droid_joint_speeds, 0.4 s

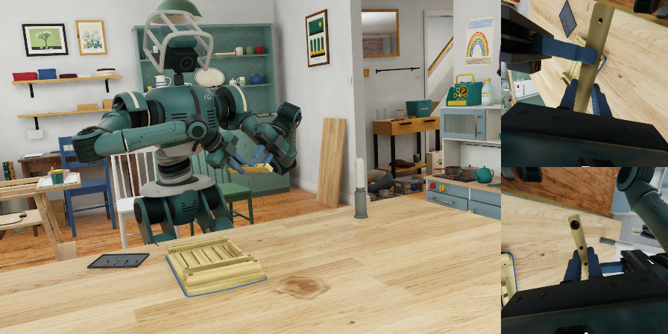R joints 74 43 -77 111 -79 55 -128, 420 -10 220, 0 72 -69, -15 69 71, 13. L joints 43 10 -24 98 68 -100 51, 472 5 227, 0 -70 -71, 0 71 -70, 27. Torso joints 382. Base. Camera 1558 -782 447, -81 57 -16, 58 81 -8

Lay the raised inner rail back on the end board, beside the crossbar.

[0.00, 0.00, 0.00, 0.00, 0.00, 0.00, 0.00, 1.00, 0.00, 0.00, 0.00, 0.00, 0.00, 0.00, 0.00, 0.58, 0.000, 0.000, 0.000, 0.000]
